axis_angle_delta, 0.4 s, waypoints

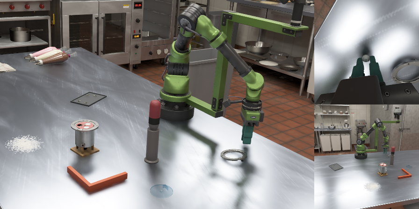R -48 364 24, 0 0 -100, 61 79 0, 17. Camera 1037 1230 657, -57 -74 -36, -81 59 6

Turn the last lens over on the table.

position: 6.4 -2.8 2.7; rotation: 0.01 0.00 -1.00 23.7; gripper: 1.1
